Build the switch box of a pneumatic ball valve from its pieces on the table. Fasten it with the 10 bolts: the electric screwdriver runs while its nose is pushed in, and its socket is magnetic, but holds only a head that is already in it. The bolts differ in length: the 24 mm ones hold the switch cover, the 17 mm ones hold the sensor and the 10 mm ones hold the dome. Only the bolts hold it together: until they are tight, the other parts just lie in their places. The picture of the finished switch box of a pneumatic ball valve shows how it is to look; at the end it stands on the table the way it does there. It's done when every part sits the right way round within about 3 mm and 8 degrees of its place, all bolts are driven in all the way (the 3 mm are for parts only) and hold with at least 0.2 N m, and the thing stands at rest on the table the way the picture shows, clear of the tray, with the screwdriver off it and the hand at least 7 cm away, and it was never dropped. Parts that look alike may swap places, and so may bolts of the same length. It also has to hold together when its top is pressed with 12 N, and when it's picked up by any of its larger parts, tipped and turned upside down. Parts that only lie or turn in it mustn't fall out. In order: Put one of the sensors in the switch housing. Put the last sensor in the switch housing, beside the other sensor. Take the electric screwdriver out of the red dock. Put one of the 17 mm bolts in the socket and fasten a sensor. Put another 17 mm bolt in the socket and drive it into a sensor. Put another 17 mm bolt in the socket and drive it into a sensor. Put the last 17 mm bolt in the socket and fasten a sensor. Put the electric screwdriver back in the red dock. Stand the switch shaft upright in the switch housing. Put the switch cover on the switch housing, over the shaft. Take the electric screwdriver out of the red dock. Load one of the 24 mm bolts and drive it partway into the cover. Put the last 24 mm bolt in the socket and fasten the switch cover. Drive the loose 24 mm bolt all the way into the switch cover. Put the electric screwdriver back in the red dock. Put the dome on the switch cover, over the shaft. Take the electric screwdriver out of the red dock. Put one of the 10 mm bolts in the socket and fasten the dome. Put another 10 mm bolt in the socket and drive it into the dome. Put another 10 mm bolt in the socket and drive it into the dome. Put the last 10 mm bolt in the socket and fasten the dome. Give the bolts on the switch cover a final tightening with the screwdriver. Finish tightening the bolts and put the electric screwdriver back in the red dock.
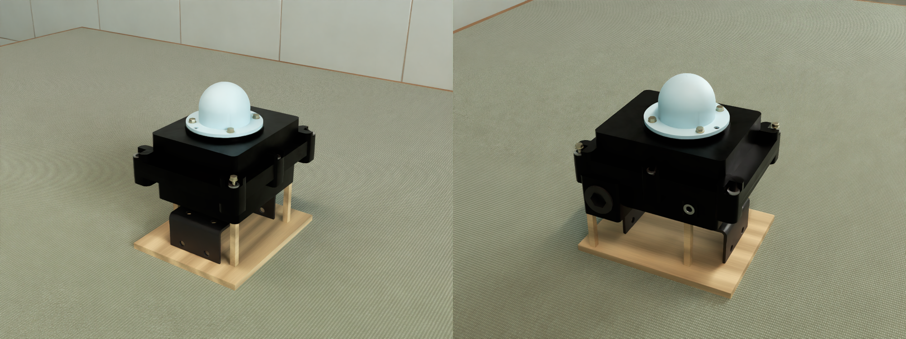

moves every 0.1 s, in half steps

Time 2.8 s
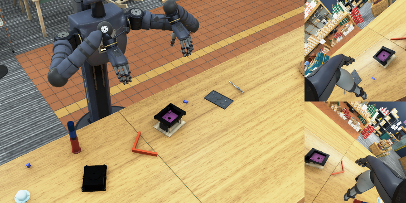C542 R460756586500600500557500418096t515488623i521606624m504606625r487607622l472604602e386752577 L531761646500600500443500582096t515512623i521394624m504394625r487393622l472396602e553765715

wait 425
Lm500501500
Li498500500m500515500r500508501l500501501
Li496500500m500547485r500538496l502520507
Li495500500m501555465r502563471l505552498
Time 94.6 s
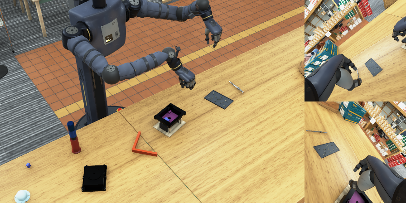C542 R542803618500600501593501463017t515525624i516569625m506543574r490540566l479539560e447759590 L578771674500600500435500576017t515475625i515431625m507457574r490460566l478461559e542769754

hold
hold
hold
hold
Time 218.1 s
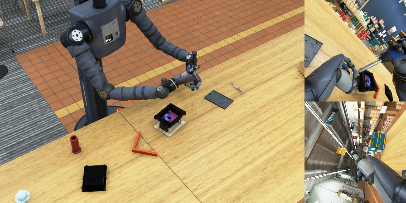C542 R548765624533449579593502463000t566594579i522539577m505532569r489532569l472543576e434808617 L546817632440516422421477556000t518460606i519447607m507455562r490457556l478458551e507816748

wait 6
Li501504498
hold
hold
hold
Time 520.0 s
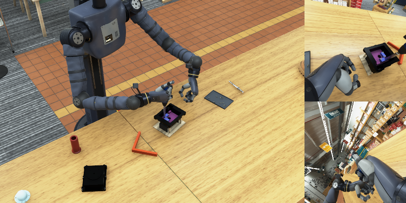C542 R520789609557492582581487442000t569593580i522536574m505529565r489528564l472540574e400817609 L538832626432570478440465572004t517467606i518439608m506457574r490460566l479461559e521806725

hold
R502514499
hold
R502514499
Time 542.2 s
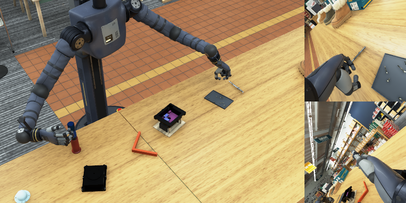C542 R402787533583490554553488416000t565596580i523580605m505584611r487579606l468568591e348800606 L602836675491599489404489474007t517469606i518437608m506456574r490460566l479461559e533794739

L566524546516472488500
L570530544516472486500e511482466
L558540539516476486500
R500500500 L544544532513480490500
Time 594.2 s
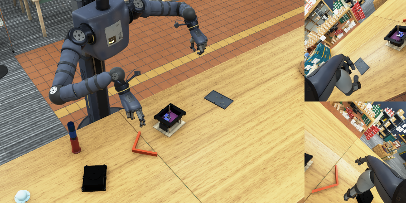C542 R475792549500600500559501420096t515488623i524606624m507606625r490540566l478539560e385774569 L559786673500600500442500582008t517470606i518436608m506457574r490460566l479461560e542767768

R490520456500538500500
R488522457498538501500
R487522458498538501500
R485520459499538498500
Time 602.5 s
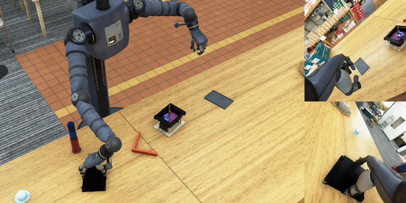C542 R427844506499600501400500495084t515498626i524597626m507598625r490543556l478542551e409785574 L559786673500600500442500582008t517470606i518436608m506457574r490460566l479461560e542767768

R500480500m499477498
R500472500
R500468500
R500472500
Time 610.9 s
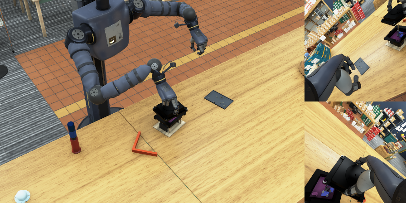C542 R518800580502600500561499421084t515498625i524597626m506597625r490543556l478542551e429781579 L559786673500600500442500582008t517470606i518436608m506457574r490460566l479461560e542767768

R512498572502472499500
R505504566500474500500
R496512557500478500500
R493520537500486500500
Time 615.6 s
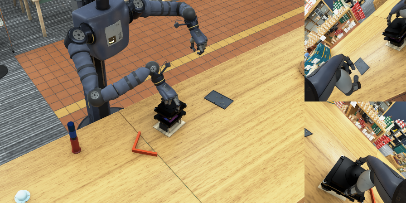C542 R519812593502600501575499434084t515498625i524597626m506597625r490543556l478542551e427788582 L559786673500600500442500582008t517470606i518436608m506457574r490460566l479461560e542767768

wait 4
R500496500
R501492502
R501490502t503544497
hold
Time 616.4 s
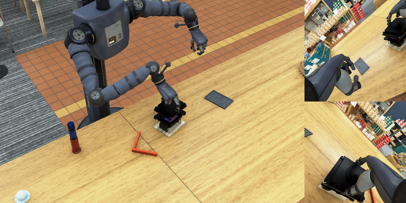C542 R519811594501600501575500434084t515498625i524597626m506597625r490543556l478542551e427788582 L559786672500600500442500582008t517470606i518436608m506457574r490460566l479461560e542767768

L498498501
hold
hold
hold
Rt502544497
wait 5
Ri498473500
hold
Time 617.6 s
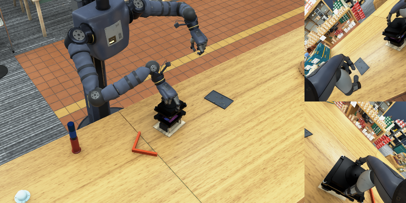C542 R519811594502600501575499434084t516498625i524597626m506597625r490543556l478542551e427788582 L559786672500600500442500582008t517470606i518436608m506457574r490460566l479461560e542767768

hold
hold
Rt501544497
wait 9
R497500499
R496502497
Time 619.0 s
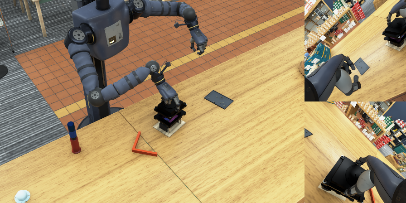C542 R519811594502600501575499434083t515498625i523596626m506597626r490543556l478542551e427788582 L559786673500600500442500582008t517470606i518436608m506457574r490460566l479461560e542767768

R496504497
R499502498
R500500500
R498498501
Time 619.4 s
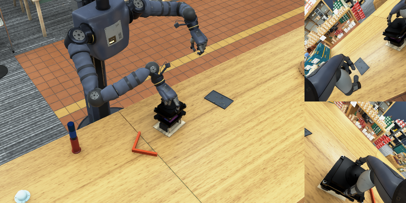C542 R519812593502600501575499434083t515498625i523596626m506597626r490543556l478542551e427789582 L559786672500600500442500582008t517470606i518436608m506457574r490460566l479461560e542767768

R498498501
hold
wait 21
R498498501
R499508503e496500497
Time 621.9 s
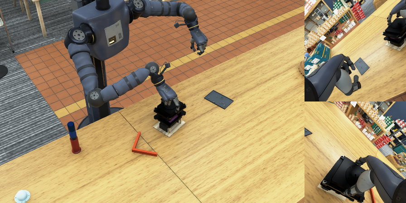C542 R518813593502600501575499434083t515498625i523596626m506597626r490543556l478542551e426789582 L559786673500600500442500582008t517470606i518436608m506457574r490460566l479461560e542767768

R501518502499502498500
R501524502
R499526503
R498524501
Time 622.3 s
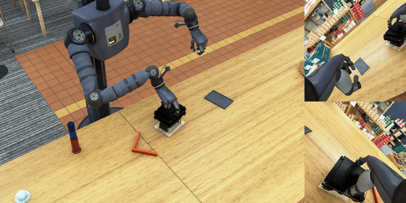C542 R519819593502600500574499433083t515498625i523596626m506597626r490543556l478542551e425791583 L559786673500600500442500582008t517470606i518436608m506457574r490460566l479461560e542767767

R497520499
R496512502
hold
hold
R500496500
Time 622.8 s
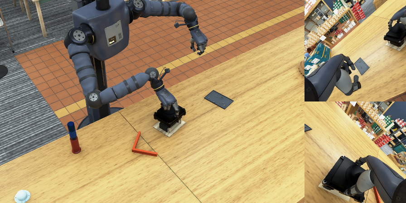C542 R518821594502600500574499433083t515498625i523596626m506597626r490543556l478542551e424792583 L559786672500600500442500582008t517470606i518436608m506457574r490460566l479461560e542767767

hold
hold
hold
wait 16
R500498500t501537499i499476501m499481499
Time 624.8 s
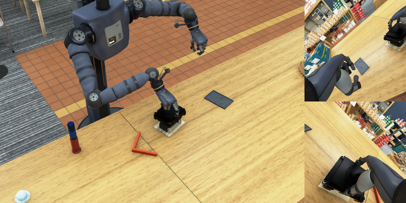C542 R518821593502600500574499433084t515498625i523596626m506597626r490543556l478542551e424792583 L559786673500600500442500582008t517470606i518436608m506457574r490460566l479461560e542767767

R502498499502502499500t501529501i499480502m499485500
R503498501t500523502i500483502m500488500
Rt500519502i500486502m500490500
Rt500518502i500488501m500493500
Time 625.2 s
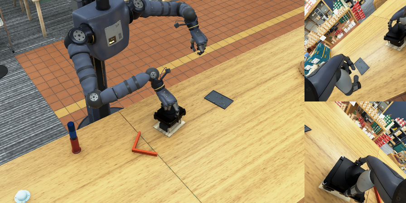C542 R519821593503600501574499433085t515496625i524595626m506596626r490543556l478542551e424792583 L559786673500600500442500582008t517470606i518436608m506457574r490460566l479461560e542767767

Rt501517502i499490501m500494500
Rt501516502i499491501m500495500
Rt501514502i499492501
hold
Rt501515502m499495500
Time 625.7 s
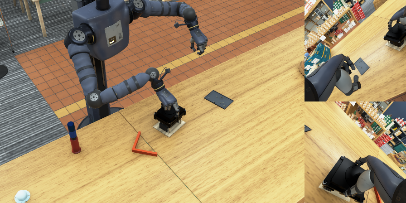C542 R519821593503600501574499433086t515496625i524596626m506597626r490543556l478542551e424792583 L559786673500600500442500582008t517470606i518436608m506457574r490460566l479461560e542767767

hold
Rt501514502
Ri500492501
hold
Rt500514502
Rm500496500
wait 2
Rt500513502m500495500
Ri499492501
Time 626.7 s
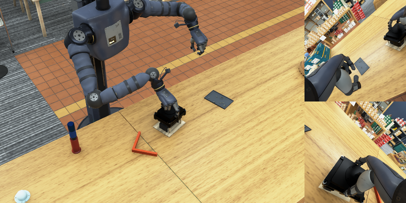C542 R519821593503600501574499433086t515496625i524596626m506597626r490543556l478542551e424792583 L559786673500600500442500582008t517470606i518436608m506457574r490460566l479461560e542767767

hold
hold
R500498500
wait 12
R499496498501500497500
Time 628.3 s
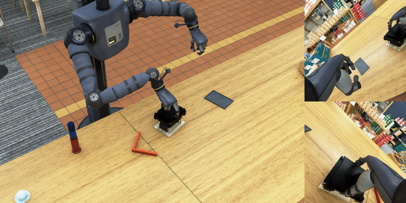C542 R519821593503600501574499433086t515496625i523596626m506597626r490543556l478542551e424792583 L559786673500600500442500582008t517470606i518436608m506457574r490460566l479461560e542767767

hold
R500498500
hold
hold
hold
hold
hold
hold
hold
Rt501514502
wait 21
R500500500
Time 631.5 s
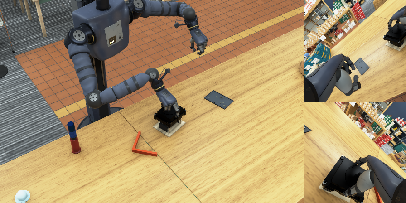C542 R519821593503600502574499433086t515496625i523596626m506597626r490543556l478542551e424792583 L559786673500600500442500582008t517470606i518436608m506457574r490460566l479461560e542767767

R500504500
R498506501500500500500t501507501i500496500m500498500
R498506501t500501500i500499500m500499500
Rt500498500i500501500m500501500
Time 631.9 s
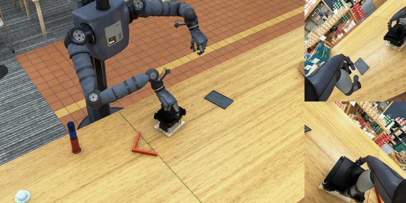C542 R519822593503600502574499433087t515495625i523597626m506598626r490543556l478542551e424793583 L559785673500600500442500582008t517470606i518436608m506457574r490460566l479461560e542767767

Rt500497500i500502501m500503500
Rt500497499i500500501m500504500
Rt500496499i500505499m500507500r500499502l500499501
Rt500496499i500506498r501497503l501497503
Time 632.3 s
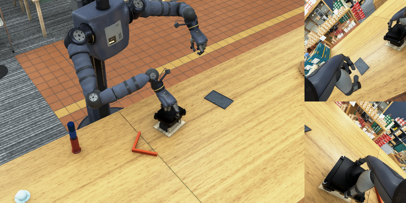C542 R519823593503600502574499433095t515492624i523600626m506602626r490542556l478542551e424793583 L559785673500600500442500582008t517470606i518436608m506457574r490460566l479461560e542767767

Rt500497499i500507498r500498506l500499504
Ri500503499r500499504l501499503
Rt500499500r500500503l501500506
Rr500500502
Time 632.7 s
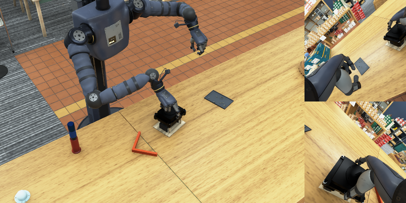C542 R519823593503600502574499433096t515489623i524606624m506606626r490540561l478539556e424793584 L559785673500600500442500582008t517470606i518436608m506457574r490460566l479461560e542767767

Rt500499500r500500502
Rr500500502
Rr500500502
R500494500r500500502
R500484500r500500502
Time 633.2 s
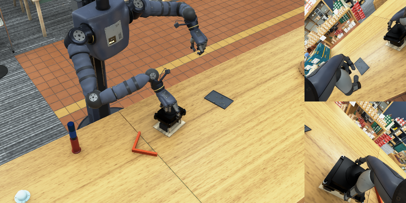C542 R519822593503600502574499433096t515488623i524606624m506606626r490540565l479539559e424793583 L559785673500600500442500582008t517470606i518436608m506457574r490460566l479461560e542767767

R500474500
R500468500
R499462498
R499452498e512476488
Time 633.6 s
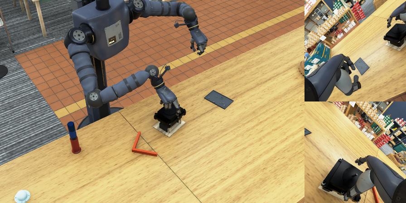C542 R519816593504600502574499433096t515488623i524606624m506606626r490540566l479539559e425790582 L559785673500600500442500582008t517470606i518436608m506457574r490460566l479461560e542767767

R500450500
R498460501
R499474503
hold
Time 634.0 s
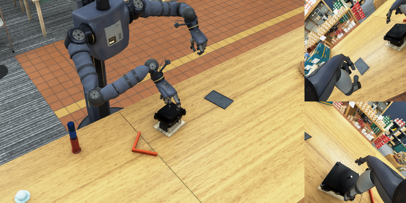C542 R519807593503600502574499433096t515488623i524606624m506606626r490540566l479539559e427787581 L559785673500600500442500582008t517470606i518436608m506457574r490460566l479461560e542767767

hold
hold
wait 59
Rt501500500
Rt518510502i500495501m500498499r500500501
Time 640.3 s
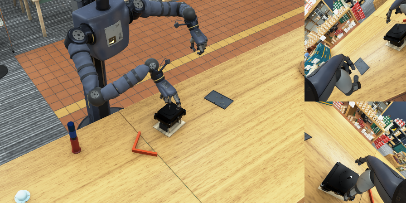C542 R519807593503600502574499433096t516488623i524606624m506606626r490540566l479539559e428786581 L559785673500600500442500582008t517470606i518436608m506457574r490460566l479461560e542767767

Rt547541497i499485497m500493497r499501508l499500504
Rt557572479i499478488m499487493r498511523l496505512
Rt535590459i500478481m499483488r497529534l493514525
Rt506570460i500492486m499489491r498534530l492523526
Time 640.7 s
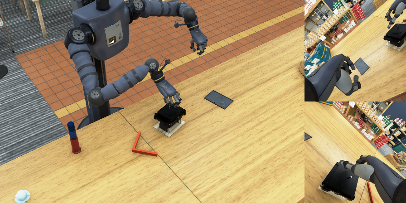C542 R519807593503600502574499433000t578568597i523579610m505589616r488557596l476548578e428786581 L559785673500600500442500582008t517470606i518436608m506457574r490460566l479461560e542767767

Rt489540475i501501494r499527516l493521518
Rt489515491i500502497m500497497r500514505l494514506
Rt494506497l497507502
Rl498505501
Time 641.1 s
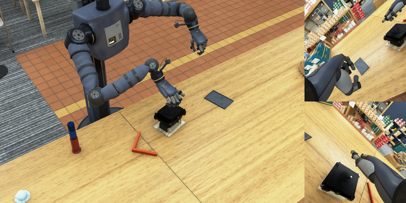C542 R519807593503600502574499433000t565594581i523580605m505584611r487577605l468566590e428786581 L559785673500600500442500582008t517470606i518436608m506457574r490460566l479461560e542767767

Ri500500499
hold
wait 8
Lt500499500i500501500
R495486498503500496500 L508510494
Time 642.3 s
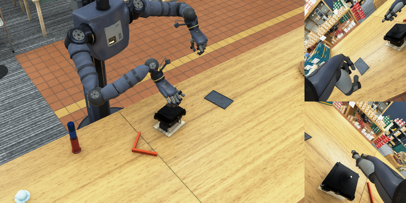C542 R519807593504600502574499433000t564595580i523580605m505584611r487578605l468569591e428786581 L559786672500600500442500582008t517469606i518437608m506457574r490460566l479461560e542767767

R488466494506500493500 L517522485498500501500t501492497i501507497m500500498r500500499l500499498
R476446487508500489500 L530538475496500502500t502484492i503515492m500500497r500500497l500500497
R463430478510502484500 L543552464495500503500t503477487i505520487m500500497
R449422471515502480500 L553562457495500503500t502483491i503515492m500500497r500500497l501500497
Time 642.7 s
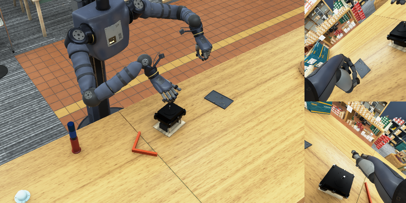C542 R513794590514599509573496432000t564595580i523580605m505584611r487578605l468569591e422785577 L567795666498600497442501582000t519459602i520447602m506457571r490460563l479461557e542771764

R436424468516500477500e423484472 L557566451495500503500t501488494i501510496m500500497r500500497
R429430463518500476500 L558570448494500501500t499507502i499494505m500500499r500500499l501500500
R426438460519502475500 L558572448492500502500t499508503m500500505r500499504l500500502
R420446456518502474500 L556570454492500502500r500499504l500501503
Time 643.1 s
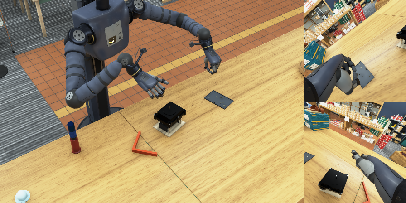C542 R498778582532592521571491430000t564595580i523580605m505584611r487578605l468569591e403782572 L579810655495600493442503582000t518463605i519442607m506457572r490460564l479461557e543779754

R413452452518502474500 L553568462492500502500
R408458451520502473500 L551570463492498502500t500501501r500500502l500500502
R407462449519502471500 L552574460492498502500
R415470452518500474500e365468533 L547574464492500502500
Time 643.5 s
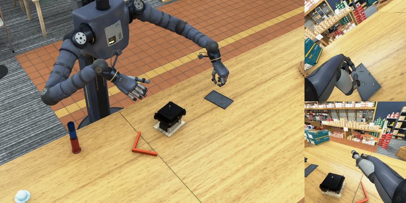C542 R479769572551580533568486428000t564595580i523580605m505584611r487578605l468569591e373779575 L590826647493599488442506581002t518465606i519441608m506457574r490460566l479461559e542786743

R424480461516500477500e394484541 L543570469494500501500
R428486465516502477500 L540566472494500501500
R423492459518502476500e454560562 L535568470
R412498449520502473500 L527568474496498500500
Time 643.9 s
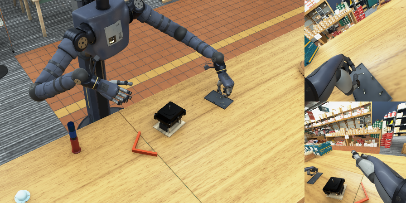C542 R463765563565564541564483425000t564595580i523580605m505584611r487578605l468569591e355783585 L598841640491598484442508581002t518465606i519441608m506457574r490460566l479461560e540790731

R404510446522502472500 L516558482
R398518449520500473500 L507544492
R401524454519500471500 L504522498
R404530457519500471500
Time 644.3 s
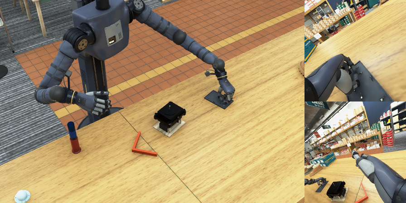C542 R441768552577541548559480422000t564595580i523580605m505584611r487578605l468569591e354800600 L600849639491598483442509581002t518465606i519441608m506457574r490460566l479461560e538792725

R403534459520500473500 L503500501498500501500
R405540463520500473500
R410550465520500473500 L500498500
R416562467520500473500
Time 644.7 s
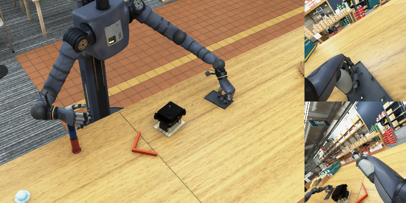C542 R421775544584517551554480418000t564595580i523580605m505584611r487578605l468569591e357808609 L600849639491598482442509581002t518465606i519441608m506457574r490460566l479461560e538792725

R426572475518500474500 L500500500
R437580483518498476500
R444588489518498476500
R450592493516500477500
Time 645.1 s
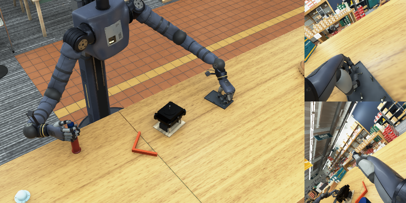C542 R407792540586494551550481415000t564595580i523580605m505584611r487578605l468569591e361813613 L600849638491598483442509581002t518465606i519441608m506457574r490460566l479461560e538792725

R463588502513500481500
R477574513511500486500
R496542529506500493500
R508512540
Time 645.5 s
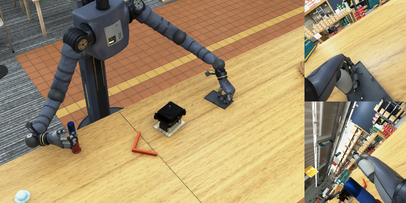C542 R403804544585483550547482414000t564595580i523580605m505584611r487578605l468569591e365816617 L600849638491598483442509581002t518465606i519441608m506457574r490460566l479461560e538792725

R513500541500500500500
R512500534
R507500519
hold
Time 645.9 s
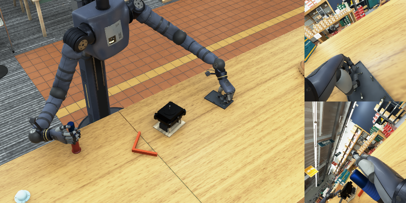C542 R405804550585483550547482414000t564595580i523580605m505584611r487578605l468569591e365819624 L600849639491598483442509581002t518465606i519441608m506457574r490460567l479461560e538792725

hold
hold
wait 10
R502500510
R504498522
